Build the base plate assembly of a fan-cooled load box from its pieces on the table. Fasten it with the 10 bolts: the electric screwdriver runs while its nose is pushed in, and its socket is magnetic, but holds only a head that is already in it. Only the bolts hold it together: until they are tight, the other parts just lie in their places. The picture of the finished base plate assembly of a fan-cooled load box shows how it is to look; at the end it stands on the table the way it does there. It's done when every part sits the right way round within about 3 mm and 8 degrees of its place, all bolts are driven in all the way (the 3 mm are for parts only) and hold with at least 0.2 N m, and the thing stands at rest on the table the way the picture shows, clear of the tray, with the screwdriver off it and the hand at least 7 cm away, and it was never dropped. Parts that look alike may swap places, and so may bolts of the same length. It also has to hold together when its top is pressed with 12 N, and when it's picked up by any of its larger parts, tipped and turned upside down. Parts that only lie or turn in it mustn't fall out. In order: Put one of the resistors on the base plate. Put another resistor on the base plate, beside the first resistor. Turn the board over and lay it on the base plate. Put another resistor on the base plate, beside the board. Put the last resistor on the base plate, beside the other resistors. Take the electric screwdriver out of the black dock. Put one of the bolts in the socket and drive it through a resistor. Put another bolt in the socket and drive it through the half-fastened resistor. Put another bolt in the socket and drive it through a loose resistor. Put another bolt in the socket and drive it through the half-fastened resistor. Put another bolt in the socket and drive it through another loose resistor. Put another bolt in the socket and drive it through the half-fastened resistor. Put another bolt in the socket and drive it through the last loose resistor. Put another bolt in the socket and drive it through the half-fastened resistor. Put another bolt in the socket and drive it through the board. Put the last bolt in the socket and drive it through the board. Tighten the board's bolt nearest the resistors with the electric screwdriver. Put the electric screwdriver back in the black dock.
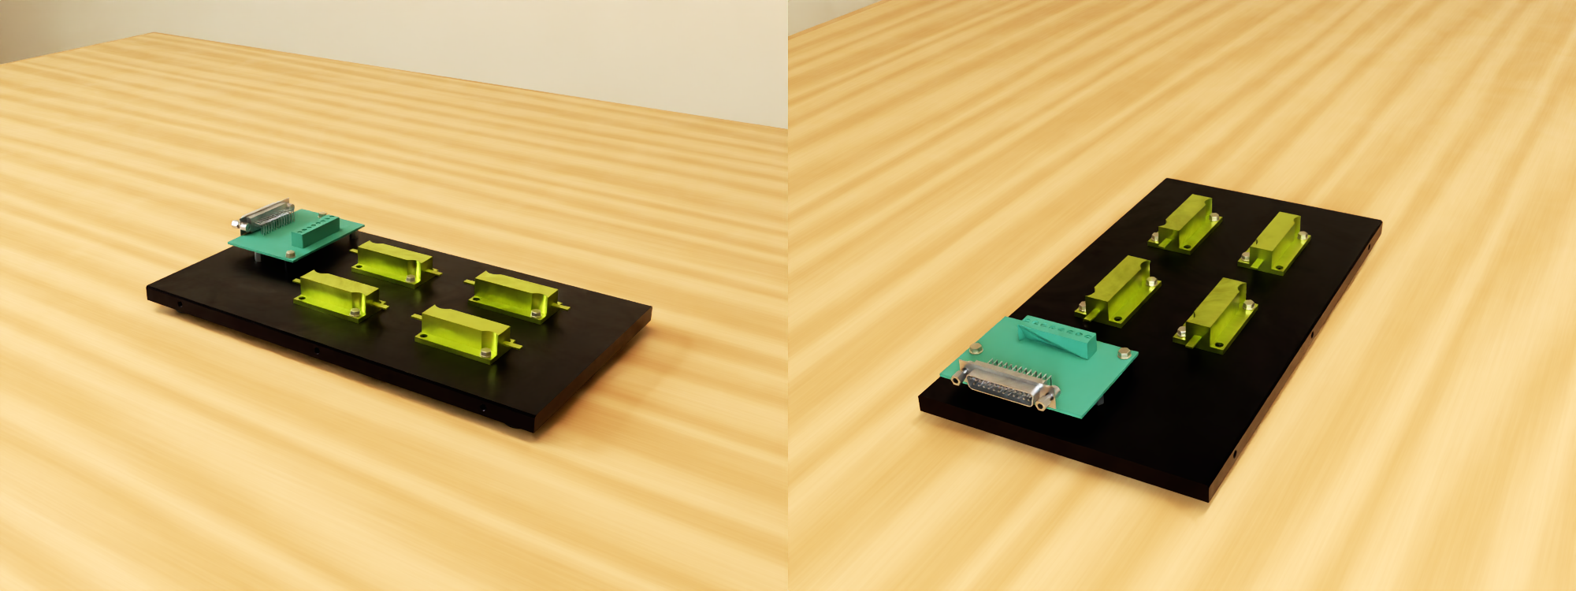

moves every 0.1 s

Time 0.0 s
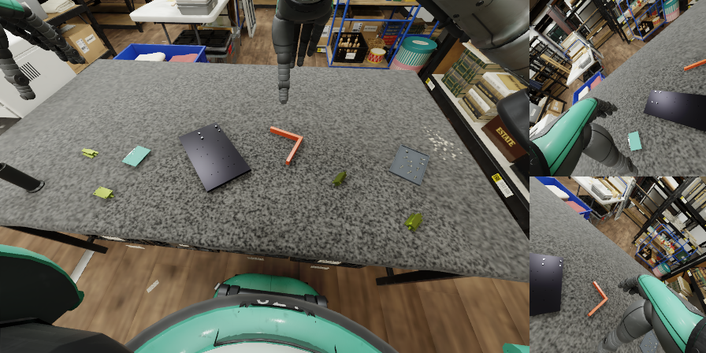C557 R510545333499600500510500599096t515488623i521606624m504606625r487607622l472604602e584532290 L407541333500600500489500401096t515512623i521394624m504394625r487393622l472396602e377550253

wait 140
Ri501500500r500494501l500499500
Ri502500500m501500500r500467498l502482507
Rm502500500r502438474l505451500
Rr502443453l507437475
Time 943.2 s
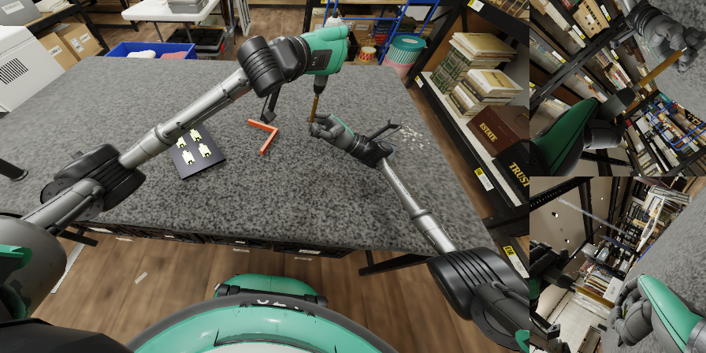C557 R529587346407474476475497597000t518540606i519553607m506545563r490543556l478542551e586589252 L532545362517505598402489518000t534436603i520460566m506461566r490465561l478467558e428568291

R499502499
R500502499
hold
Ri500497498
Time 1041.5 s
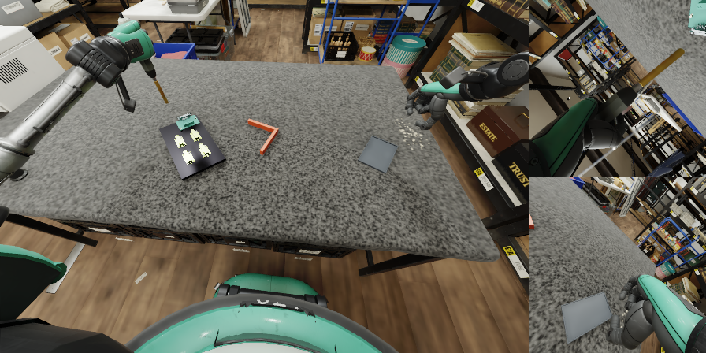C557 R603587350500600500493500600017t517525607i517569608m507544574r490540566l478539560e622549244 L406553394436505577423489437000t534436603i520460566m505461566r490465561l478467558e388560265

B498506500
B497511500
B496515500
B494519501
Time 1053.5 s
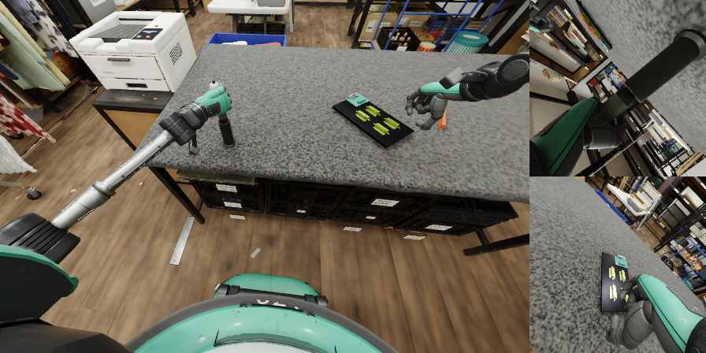C556 R602586353500600500494500600017t517525607i517569608m507544574r490540566l478539560e621548246 L460584389477505597403490478000t534436603i520460566m506461566r490465561l478467558e400578268

L498499498m500493493
L499500496
hold
hold
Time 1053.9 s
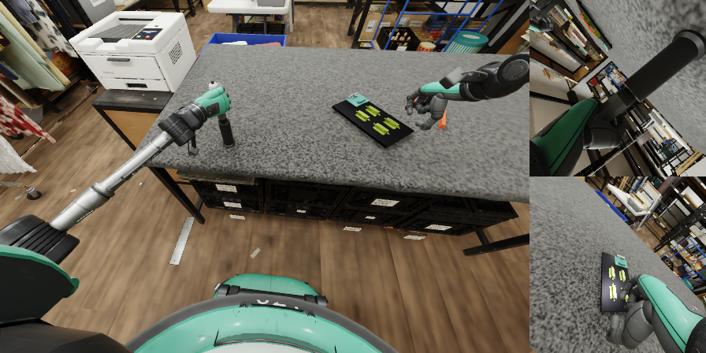C556 R602586353500600500494500600017t517525607i517569608m507544574r490540566l478539560e621548246 L460584388477504597403490478000t534436603i520460566m506461566r490465561l478467558e400579267

L501501498
Lm499493493
Ll499492489
hold
Le496495502
Li500499499m500499499r500499499l500496497
Lt499506505i500504512m500501503r500499500
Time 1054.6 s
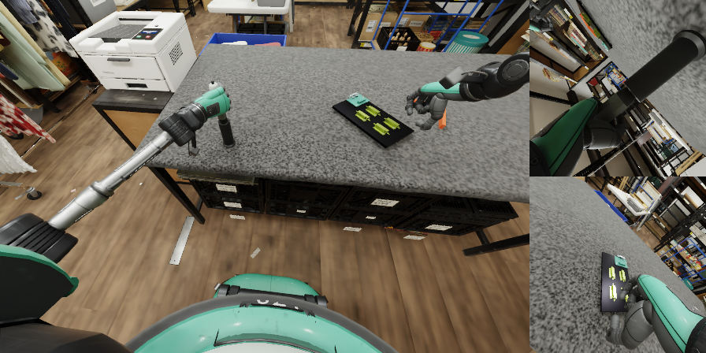C556 R602586353500600500494500600017t517525607i517569608m507544574r490540566l478539560e621548246 L460584388477505597403490478000t534436603i520460566m505462566r490465561l477467558e399578267

Lt496523519i500497539m500497526r500503512l501499503
Lt490549524i502467558m499468552r498484546l501497525
Lt484564516i504433547m499445553r495447558l497472546
Lt489547505i504442522m499437533r497434546l493437540
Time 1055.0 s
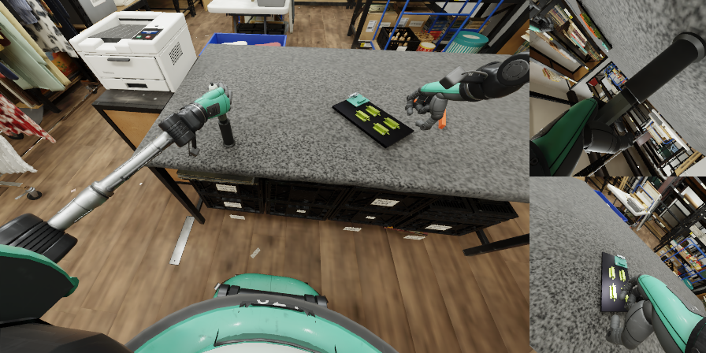C556 R602586353500600500494500600017t517525607i517569608m507544574r490540566l478539560e621548247 L460584388477505597403490478028t526479627i525433625m505438617r489454606l478464585e399578267

Lt489531497i499464500m500464509r499446517l492432518
Lt494516496i497488496m500483500l497456498
Lm500491499r501487498l501485495
Li498495498r500491498l502495497
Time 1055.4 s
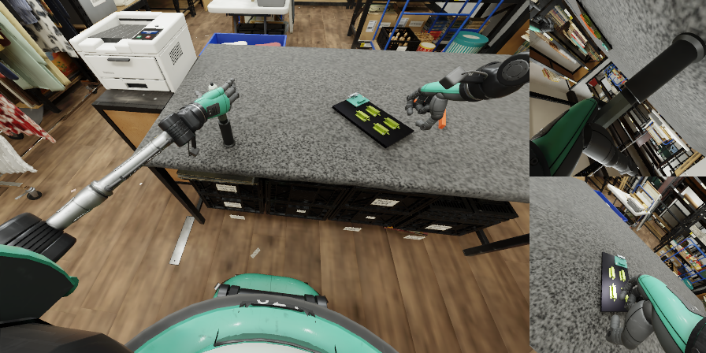C556 R602586353500600500494500600017t517525607i517569608m507544574r490540566l478539560e621548247 L460584388477505597403490478096t516511623i521398626m504398625r488399623l471399604e399578268

hold
L501499495
L503499489
L506499479
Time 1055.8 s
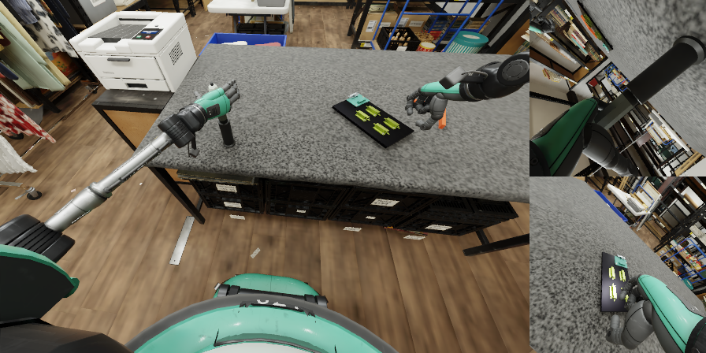C556 R602586353500600500494500600017t517525607i517569608m507544574r490540566l478539560e621548246 L460584386477505597403490478096t515512623i521398626m504394625r488393622l472397603e398578266

L509498471
L510499462
L511499456
L511500457
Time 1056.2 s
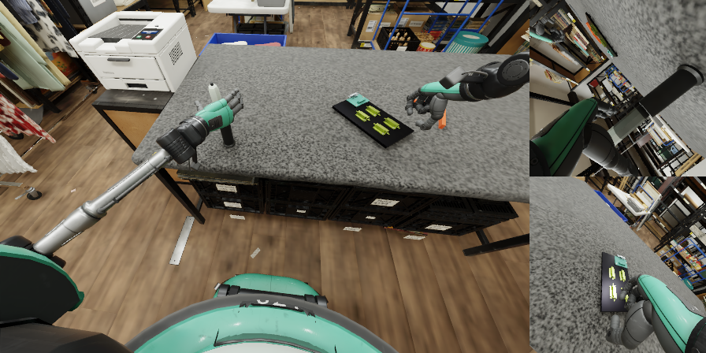C556 R602586353500600500494500600017t517525607i517569608m507544574r490540566l478539560e621548247 L464584372478506597403490478096t515513623i521398626m504393625r488393621l472397603e396581257

L510500463
L507501473
L504501481
L501500490
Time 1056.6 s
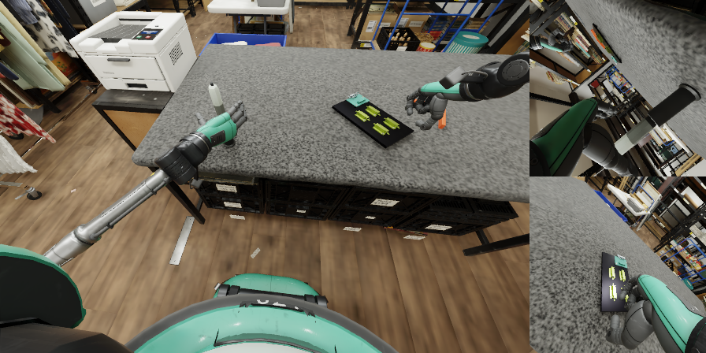C556 R602586353500600500494500600017t517525607i517569608m507544574r490540566l478539560e621548247 L467584360478506597403490478096t515513623i521398626m504393625r488393621l472397603e396583249

L501500496
hold
hold
hold
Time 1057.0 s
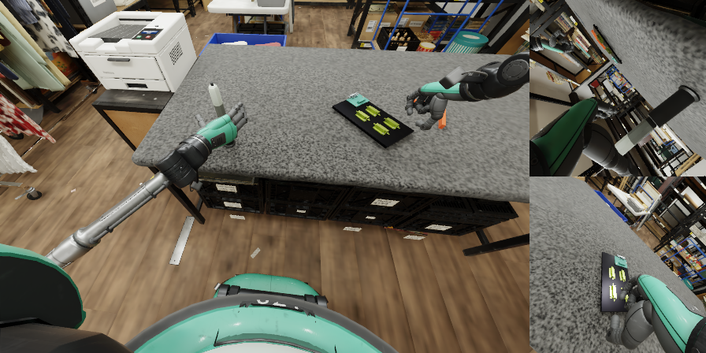C556 R602586353500600500494500600017t517525607i517569608m507544574r490540566l478539560e621548247 L467584359477505597403490478096t515513623i521398626m504393625r488393621l472397603e396583248

hold
hold
hold
hold
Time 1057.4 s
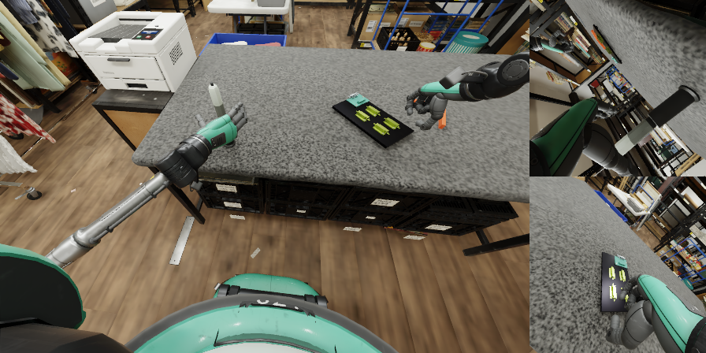C556 R602586353500600500494500600017t517525607i517569608m507544574r490540566l478539560e621548247 L467584359477505597403490478096t515513623i521398626m504393625r488393621l472397603e396583248

hold
hold
hold
hold
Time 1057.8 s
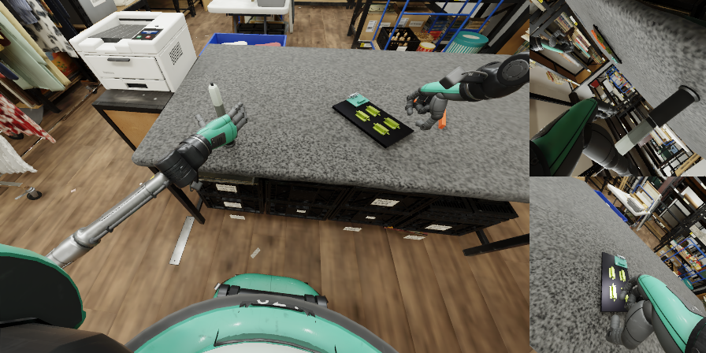C556 R602586353500600500494500600017t517525607i517569608m507544574r490540566l478539560e621548247 L467584359477505597403490478096t515513623i521398626m504393625r488393621l472397603e396583248

done
